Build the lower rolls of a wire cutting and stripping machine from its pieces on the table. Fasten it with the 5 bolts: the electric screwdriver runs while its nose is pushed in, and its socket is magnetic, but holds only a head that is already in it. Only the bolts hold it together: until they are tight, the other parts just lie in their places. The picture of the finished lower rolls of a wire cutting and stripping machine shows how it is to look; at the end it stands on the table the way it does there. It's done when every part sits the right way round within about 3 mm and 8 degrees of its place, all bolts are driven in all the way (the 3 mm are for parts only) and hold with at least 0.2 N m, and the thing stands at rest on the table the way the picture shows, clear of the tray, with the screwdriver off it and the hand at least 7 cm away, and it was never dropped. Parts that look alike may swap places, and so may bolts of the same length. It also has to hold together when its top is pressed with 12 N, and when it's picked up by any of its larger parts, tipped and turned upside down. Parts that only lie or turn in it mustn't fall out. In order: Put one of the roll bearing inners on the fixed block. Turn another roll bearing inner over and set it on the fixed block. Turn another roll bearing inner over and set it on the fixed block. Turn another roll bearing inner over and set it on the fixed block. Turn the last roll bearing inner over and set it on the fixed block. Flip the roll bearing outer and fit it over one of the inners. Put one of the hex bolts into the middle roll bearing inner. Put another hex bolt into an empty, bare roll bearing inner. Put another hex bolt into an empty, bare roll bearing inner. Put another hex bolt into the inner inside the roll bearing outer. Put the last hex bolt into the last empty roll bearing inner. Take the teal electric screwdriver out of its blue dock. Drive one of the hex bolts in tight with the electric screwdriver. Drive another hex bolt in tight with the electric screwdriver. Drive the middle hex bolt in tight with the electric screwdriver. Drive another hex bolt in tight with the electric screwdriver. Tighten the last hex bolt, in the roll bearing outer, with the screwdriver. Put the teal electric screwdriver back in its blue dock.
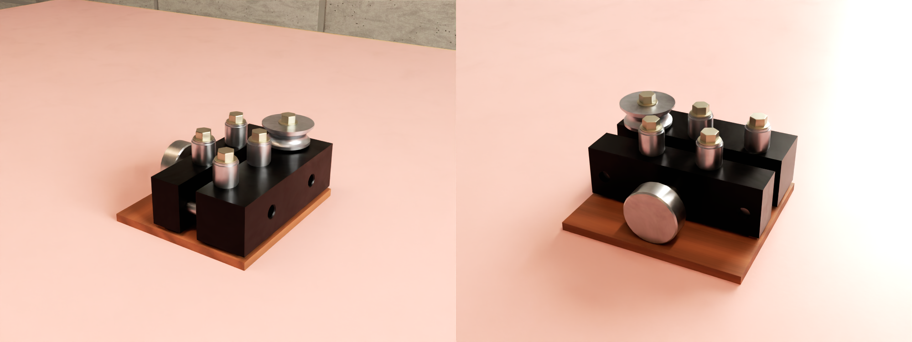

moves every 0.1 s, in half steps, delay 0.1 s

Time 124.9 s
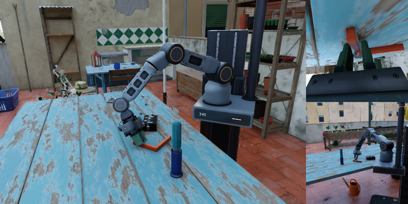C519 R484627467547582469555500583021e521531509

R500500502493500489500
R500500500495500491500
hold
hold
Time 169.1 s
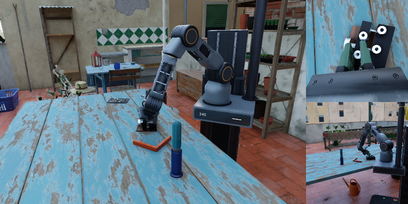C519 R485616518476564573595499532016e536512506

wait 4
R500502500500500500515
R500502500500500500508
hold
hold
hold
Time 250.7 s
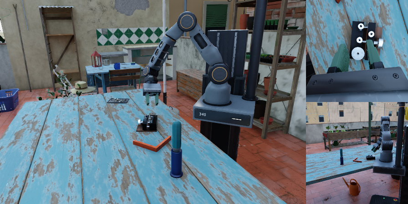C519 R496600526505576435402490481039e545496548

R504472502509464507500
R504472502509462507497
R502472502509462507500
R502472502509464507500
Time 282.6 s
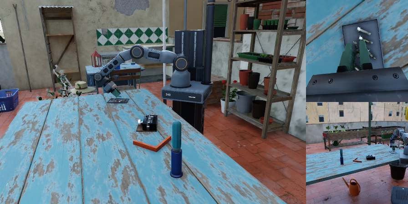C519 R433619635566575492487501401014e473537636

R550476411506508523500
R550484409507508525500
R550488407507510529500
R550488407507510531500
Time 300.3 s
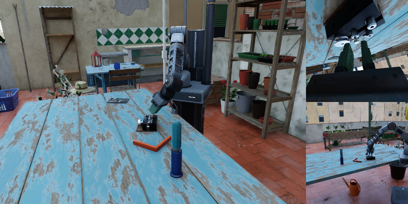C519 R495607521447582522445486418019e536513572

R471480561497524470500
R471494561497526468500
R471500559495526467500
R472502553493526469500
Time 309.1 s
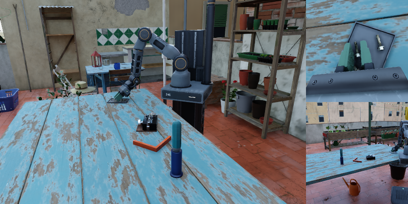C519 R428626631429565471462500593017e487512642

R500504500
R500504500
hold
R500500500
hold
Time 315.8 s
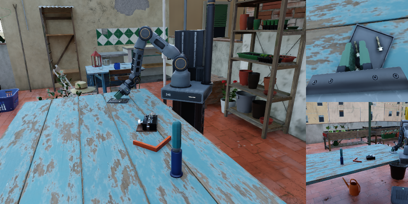C519 R428622630429564469460501592014e488511642

R540448424488470499500
R545464414487464495500
R545478416487462491500
R545486420489462489500
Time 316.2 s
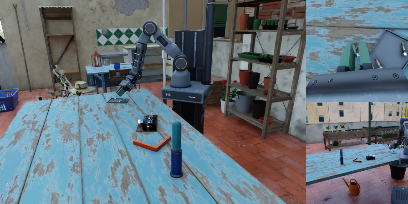C519 R436612615440562449442509581014e496503638

R544488424489462489500
R542490426491462487500
R540492432495460487500
R539492436497460488500
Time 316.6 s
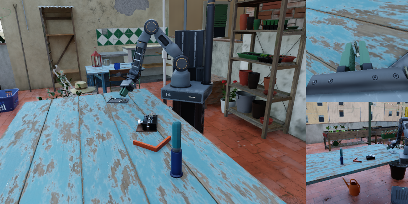C519 R445609600461562432424520562014e498501634

R539494440499462488500
R540494442501462488500
R538494444505460488500
R534494447507460491500
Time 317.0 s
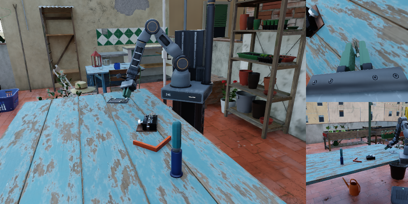C519 R453608588486565425412526539014e498500629

R532496449509462493500
R533496451511464493500
R533494451513462493500
R531492453515464496500
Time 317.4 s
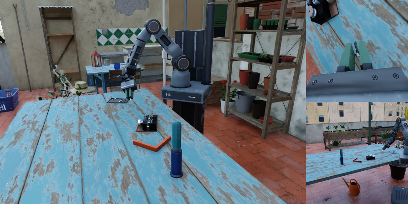C519 R460607577510571430406529516014e499500623

R529494455514464498500
R527494457516464500500
R526496461518466502500
R524496462520466502500
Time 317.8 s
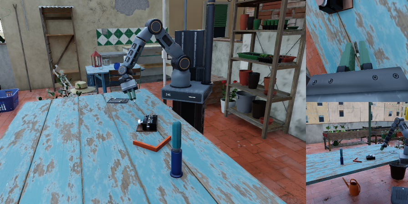C519 R466606568528578444405530494014e501501616

R524496460520466504500
R524496460521468506500
R526496461521468508500
R526498461521468510500
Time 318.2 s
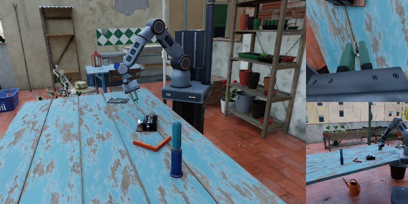C519 R472605560536586464407529476014e504501609

R524498460521470512500
R522496460523472515500
R522494460522472516500
R523494458520472518500
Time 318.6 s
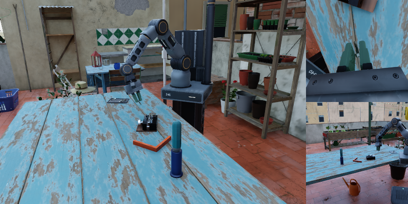C519 R477605552533593486412525460014e508502601

R523494456520472520500
R523496456520474522500
R523496456518474524500
R523494454518474524500
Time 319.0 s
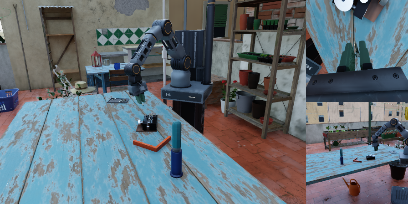C519 R481604543519598505417519447014e513503593

R521492452515476526500
R521492452513478528500
R521492450511478531500
R522492446511478531500
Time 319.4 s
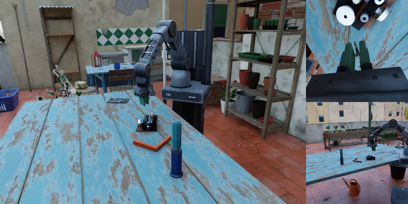C519 R486602533498598517425510434014e520505586

R522494442508478533500
R525496436507478533500
R527500433503478532500
R528506431501478532500
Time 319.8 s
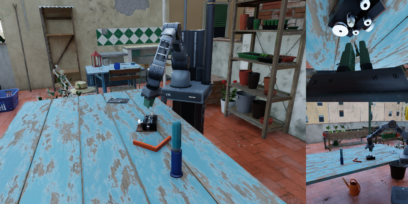C519 R491601520472594521436497424014e527508579

R525518438503482530500
R521534450503486526500
R511538471504490519500
R505532490
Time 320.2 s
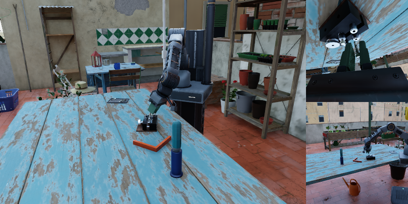C519 R495606509451586518447487416014e534516571

R502518498502498502500
R500508500
hold
hold
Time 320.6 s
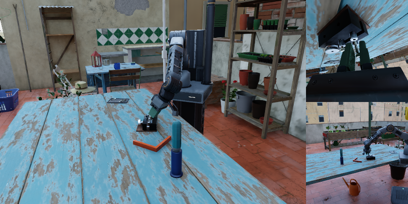C519 R496609508449584518449487415014e535519568

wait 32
R502502502496500502500
R502504502
R502506500
R500506500498500500500
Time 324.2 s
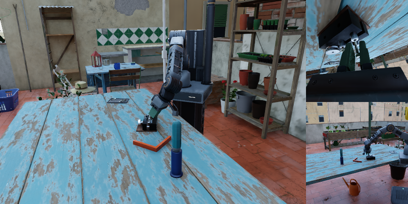C519 R496610508448584516449485416014e535518568

R498506500
R498506502
R500508500
R500510500
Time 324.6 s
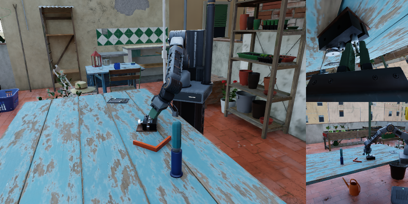C519 R496611508449584516449484416014e535519568

R500510500
R500510500
R500510500
R500508500
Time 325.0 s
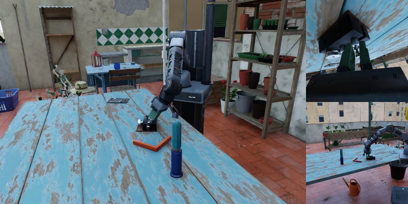C519 R496613508449584516449484416014e535520567

R500508500
R502508500
R500508500
R500506500
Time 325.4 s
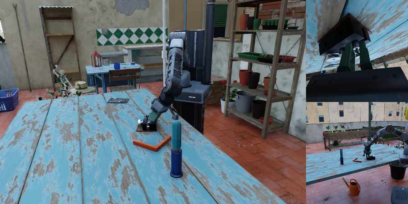C519 R496615508449584516449484416014e534521567

hold
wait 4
R500500500500500500515
R500500500500500500506
hold
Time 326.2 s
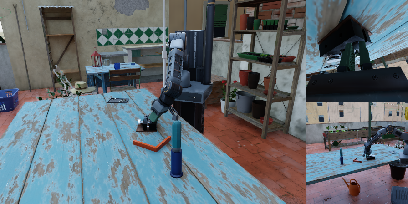C519 R496616508449584516449484416014e534521567

hold
hold
hold
hold
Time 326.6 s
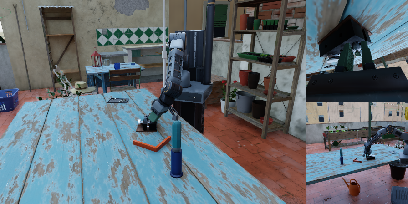C519 R496616508449584516449484416020e534521567

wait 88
R500488500
R500466500
R493446513497504494500
R482436536494510485500
R469444561492518477500
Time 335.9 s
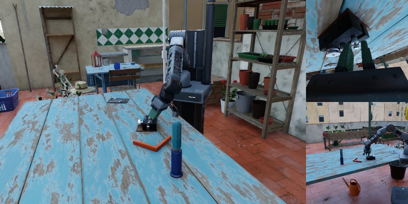C519 R496610509450585515448484416020e534517569

R462466576495524473500
R459490582495526471500
R459502582495528471503
R461506578491528473500
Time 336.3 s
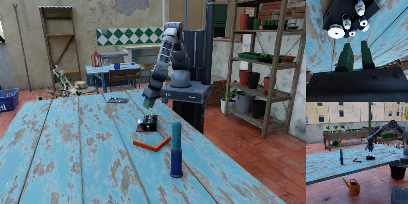C519 R488602524469593517433491426020e528506580

R464508573491528473500
R464506569489528475500
R465504565486528476496
R465504563484530478500
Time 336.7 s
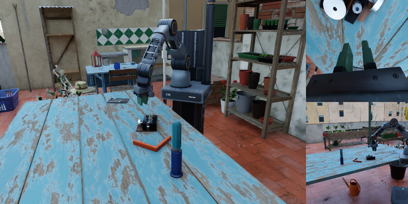C519 R481603539491598515419501441023e520502589

R465504561482530480500
R465504559482530484506
R465504559481532486500
R465504559481532488500
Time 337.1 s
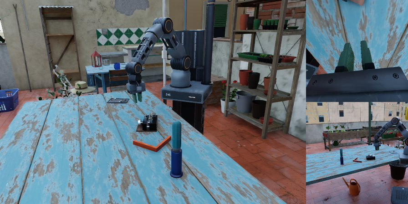C519 R473604552507600502409507459019e514500598

R464504556479532488500
R466504557479532490500
R466506555481532494500
R464504554480534496500
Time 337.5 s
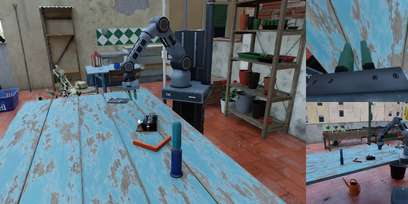C519 R466605563515598485403512480019e509498606

R462504556480536498503
R462504558482536498500
R462504558482534500496
R462504558484534502500
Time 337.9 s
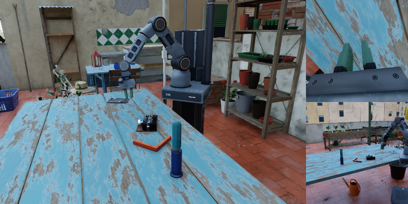C519 R459606575511594468401513504022e506497615

R462504558483536504500
R459504560485536506506
R457504564487536507500
R454504567489538509500
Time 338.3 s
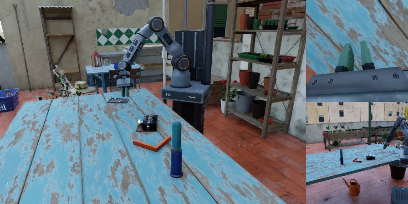C519 R450607587499589455405512527018e504497622

R454504567489538509500
R454506571491536511500
R450506575493538511500
R449506577495538512500
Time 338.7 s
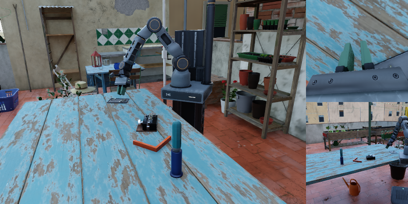C519 R441608601480585451414510551018e501498630

R449504581497538512500
R446504587499538512500
R444504592500538514500
R444512592503536512500
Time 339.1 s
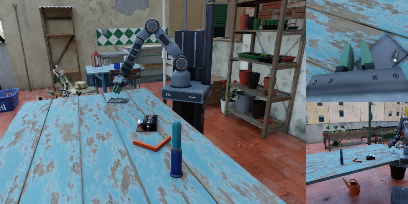C519 R430609618460581456431505572018e499500637

R446524595503534510500
R453538579502528504500
R468546557502522500500
R483544528502512498500
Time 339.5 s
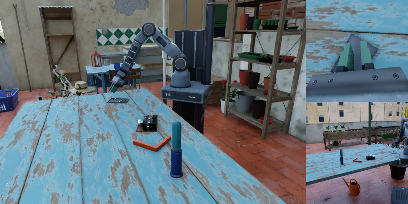C519 R419613637446578468450501586018e493505643

R493538511502506498500
R498524504
hold
hold
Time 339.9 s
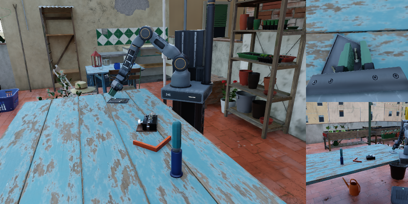C519 R416621641445579472455500589018e489511645

hold
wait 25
R500502498500500500493
R503504494
R503508492
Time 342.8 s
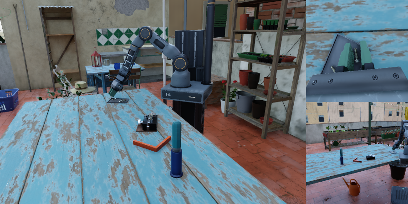C519 R416621641445579472455500589018e489511645

R503508494
R503510494
R503510494
R502510496
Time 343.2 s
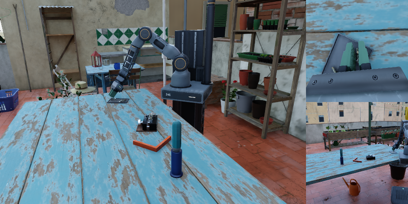C519 R417623640445579472455500589011e488512645

R502510500
R500510500
R498510500
R500510500
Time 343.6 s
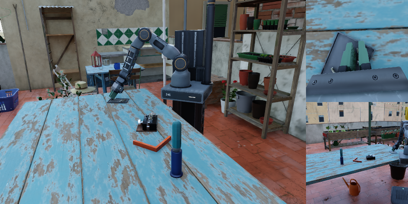C519 R417625639445579472455500589011e487513645

R500508502
R500506502
R500504500
R500504500
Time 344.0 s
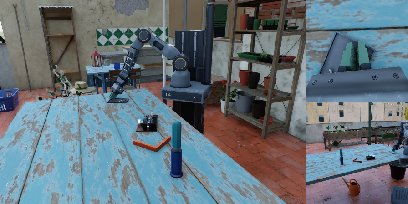C519 R417627639445579472455500589011e486514645

R500504500
R500500500
hold
hold
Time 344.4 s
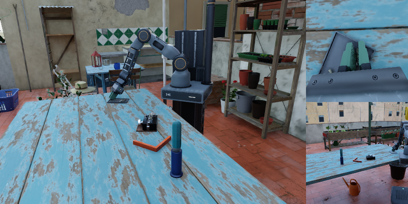C519 R417627639445579472455500589011e486514645

hold
hold
hold
hold
R500500500500500500490
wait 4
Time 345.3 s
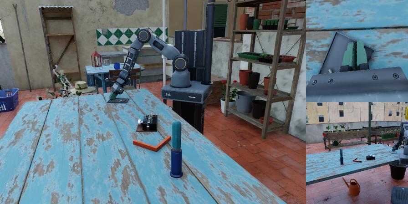C519 R417627639445579472455500589005e486514645

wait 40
R499498494
R495496489
R495496489
R497500494498500500514
